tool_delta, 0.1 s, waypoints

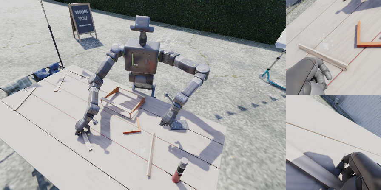R -388 950 651, -1 100 1, -85 0 -53, 12, tips 17 28 106, 18 65 108, 6 45 63, -10 42 56, -22 41 51. L 204 818 682, 8 96 28, 68 -26 69, 22, tips 17 -21 106, 17 -72 107, 6 -44 74, -10 -41 66, -21 -39 60. Base. Camera 948, 3 65 76, 100 -5 0

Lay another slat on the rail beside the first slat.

R500500502500500500488t500506498i501494498m500500500r500500500l500500500 L500499500500499499500t500500500m500500499r500500499l499500499 B501500500
